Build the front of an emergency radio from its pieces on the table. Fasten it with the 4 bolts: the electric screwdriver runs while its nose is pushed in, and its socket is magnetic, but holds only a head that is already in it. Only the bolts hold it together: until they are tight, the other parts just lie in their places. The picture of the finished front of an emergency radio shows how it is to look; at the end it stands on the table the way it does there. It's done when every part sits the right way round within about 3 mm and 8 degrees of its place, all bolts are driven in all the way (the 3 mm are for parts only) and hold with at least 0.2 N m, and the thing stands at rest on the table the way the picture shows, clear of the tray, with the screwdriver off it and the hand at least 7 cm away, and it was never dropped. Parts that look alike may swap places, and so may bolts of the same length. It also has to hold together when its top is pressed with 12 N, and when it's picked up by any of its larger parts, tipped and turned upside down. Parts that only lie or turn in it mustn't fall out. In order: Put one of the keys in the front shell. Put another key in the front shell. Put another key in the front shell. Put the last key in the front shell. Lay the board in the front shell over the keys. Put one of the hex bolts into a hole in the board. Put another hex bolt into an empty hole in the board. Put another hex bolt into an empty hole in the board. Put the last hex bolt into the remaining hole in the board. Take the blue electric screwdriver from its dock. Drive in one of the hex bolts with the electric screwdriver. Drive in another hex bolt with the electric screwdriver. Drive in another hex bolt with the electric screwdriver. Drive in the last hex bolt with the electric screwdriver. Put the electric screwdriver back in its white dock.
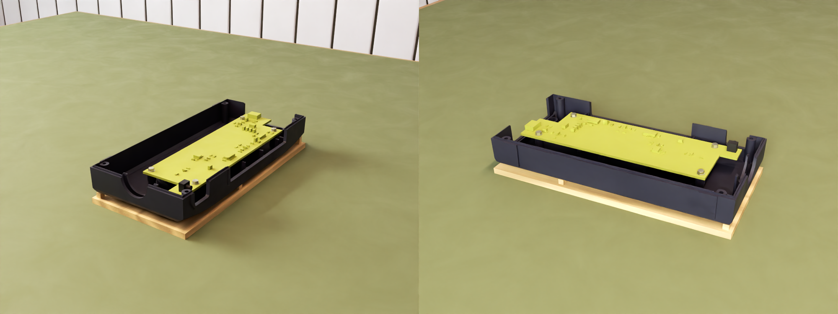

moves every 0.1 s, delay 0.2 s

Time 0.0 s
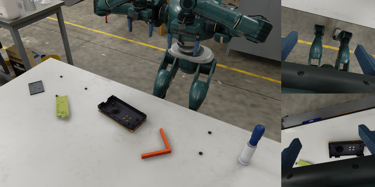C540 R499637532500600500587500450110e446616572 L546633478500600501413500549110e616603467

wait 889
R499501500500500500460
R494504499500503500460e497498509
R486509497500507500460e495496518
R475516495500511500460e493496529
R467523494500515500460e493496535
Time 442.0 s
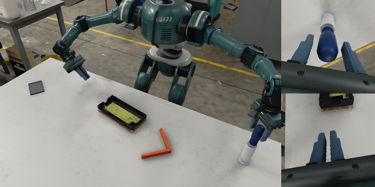C540 R429690506566564461450499414009e407653601 L610678395501600500474500597054e622635468

hold
L500503500500499500460
L500500500500500500460
L500500500500500500460
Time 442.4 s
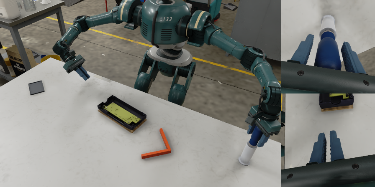C540 R429690506566564461450499414009e407653601 L610682395501600500474500597049e622636468

L500500500500500500460
hold
hold
L500500500
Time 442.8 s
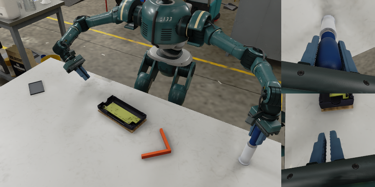C540 R429690506566564461450499414009e407653601 L610682394501600500474500597034e623636468

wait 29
R501500499500500500491 L500499500
R505501495502504502500 L500491500
R511503490506510504500 L500481500
R520505483509519507500 L500468499
R527506476511526509500 L500460499
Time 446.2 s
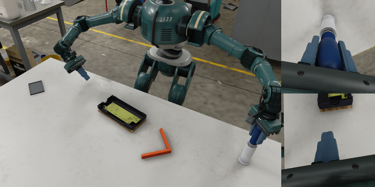C540 R431691504561568459444501417000e407653601 L610679394501600500474500597034e622635468

R531506474509529509500 L500457499
R532505475507530508500 L501460500
R532504474505532507500 L500462501
R530503472502534507500 L499464502
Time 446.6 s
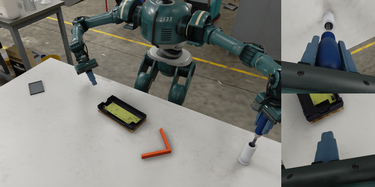C540 R444694493534580451416501445000e406653593 L611662394500600500474500597034e618629465

R530503470498535506500e516525449 L489470505500504500500
R530502469495536506500 L477478510500509500500e503491502
R531502469492536505500e535531439 L466486516500513500500e510494506
R532501470489536505500 L459494522500516500500
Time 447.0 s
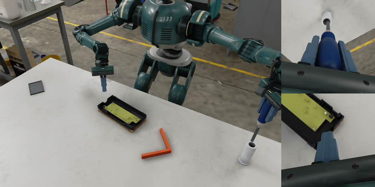C540 R457695480499582442401493492000e413662572 L606649396501600500480500598034e616623465

R531503474487533504500e542520443 L455501524501517500500e508502505
R530502475485529503500e532484441 L452505522501518500500e504498503
R526506478485524502500e526462442 L453507522501518501500
R520508480486520502500e528463450 L453507523501519501500
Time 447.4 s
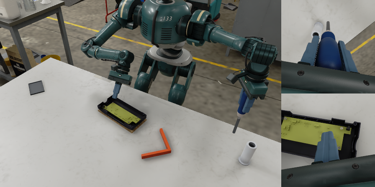C540 R471696468465569437409491540000e429667547 L588649406502600500505500600034e620623467

R516511485488516502500e529476463 L453507524500519501500
R511514491491511501500e525487476 L453507524500519500500e492500495
R507514495494506500500e516494487 L453507523500519500500e489494494
R503512498 L453507522501518501500
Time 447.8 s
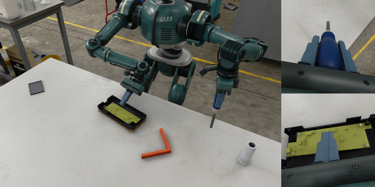C540 R478701461448556436421497562000e440656530 L568652416501600499532500595034e617624465

R502511500e505501497 L452507522501518501500
R501511501500500500500 L452507522500519500500
R500510500e503499498 L452507522500519500500
R500510500 L452506522500518500500
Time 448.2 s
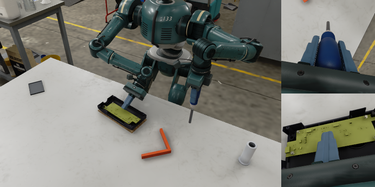C540 R479705461446554436423498563000e443656528 L548655425501600499556500583034e609623461

R501507499e503497498 L452505521500518501500
L452505521500518501500
L453507521500518500500
L455508522500518500500
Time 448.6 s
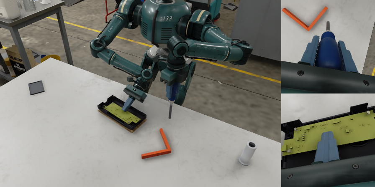C540 R479707460446554435423499564000e444655527 L527658435500600499576500564034e596622457

L457507521500517500500
L459508520500516500500
L462510518500514500500
L467512517500513501500
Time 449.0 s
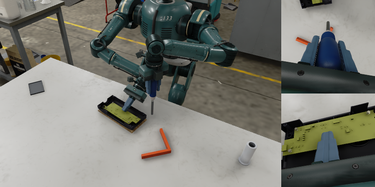C540 R479707460446554435423499564000e444655527 L509662444501600499590500543034e581623455

L474516514500511501500
L481521510500508500500
L488522505500505500500
L495518501e497505500
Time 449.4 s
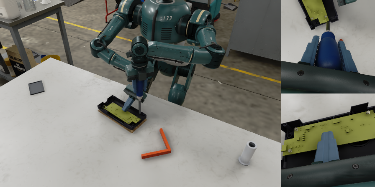C540 R479707460446554435423499563000e444655527 L497669450500600499596500528034e571626456

L499511499
L500504499
L500500500
hold
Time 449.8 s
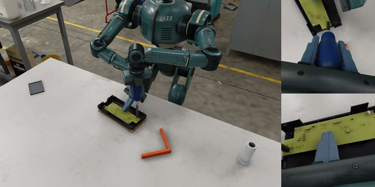C540 R479707460446554435423499563000e444655527 L496675450500600499597500526034e570628456

hold
hold
hold
hold
hold
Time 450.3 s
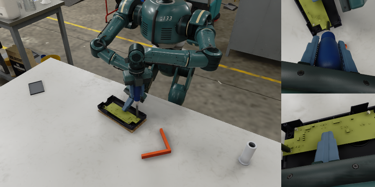C540 R479707460446554435423499563000e444655527 L496675450500600499597500526034e571628456

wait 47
L501500501500500501500
hold
hold
hold
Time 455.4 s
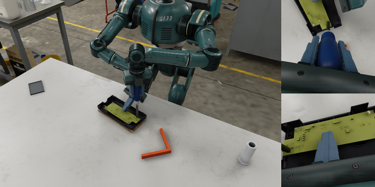C540 R479707460446554435423499563000e444655527 L496675451499600499597501526034e571628456

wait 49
L499501500
L499504500
L500506500
L500507499
hold
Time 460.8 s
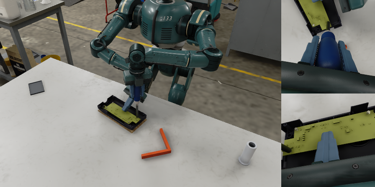C540 R479707460446554435423499563000e444655527 L496675451499600499597501526034e571628456

hold
L500505500
hold
L500505500
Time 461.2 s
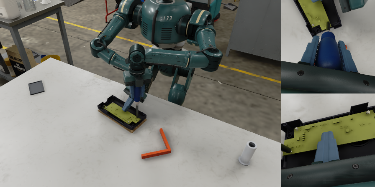C540 R479707460446554435423499563000e444655527 L496676451499600499597501526034e571629456

hold
L500505499
hold
L500506500
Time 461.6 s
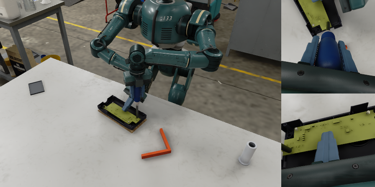C540 R479707460446554435423499563000e444655527 L496676451499600499597501526034e571629456

hold
hold
hold
hold
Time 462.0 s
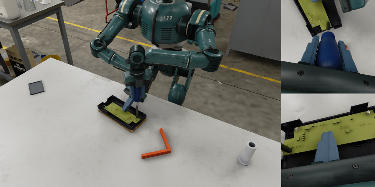C540 R479707460446554435423499563000e444655527 L496676451499600499597501526034e571629456

hold
L500506499
hold
hold
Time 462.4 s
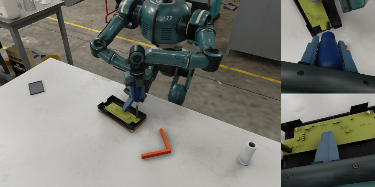C540 R479707460446554435423499563000e444655527 L496676451499600499597501526034e571629456

L500505500
hold
hold
Le499513500
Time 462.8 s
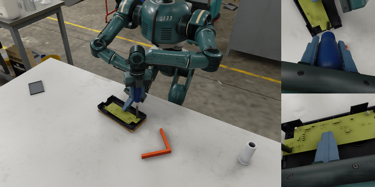C540 R479707460446554435423499563000e444655527 L496677451499600499597501526034e571629456

hold
hold
L500505500
L500506500
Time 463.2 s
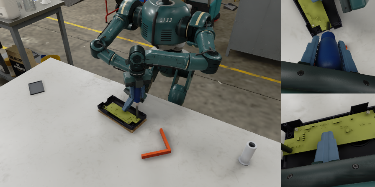C540 R479707460446554435423499563000e443656527 L496677451499600499597501526034e571632456

hold
hold
L500506500
hold
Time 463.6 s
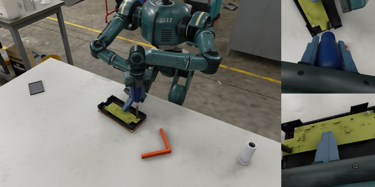C540 R479707460446554435423499563000e443656527 L496677451499600499597501526034e571632456

L500506500
hold
L500506499
hold
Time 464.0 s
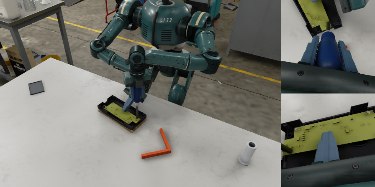C540 R479707460446554435423499564000e443656527 L496677451499600499597501526034e571632456

L500506500
L500506500
hold
hold
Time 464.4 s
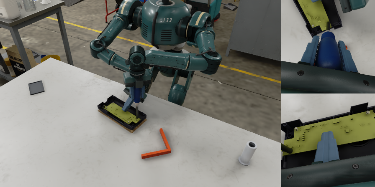C540 R479707460446554435423499564000e443656527 L496677451499600499597501526034e571632456

L500506500
hold
hold
hold
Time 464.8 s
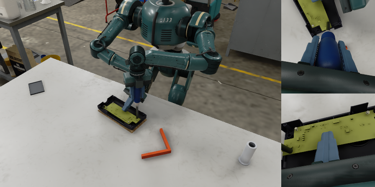C540 R479707460446554435423499564000e443656527 L496677451499600499596501526034e571632456

hold
Le499510500
hold
L500503499
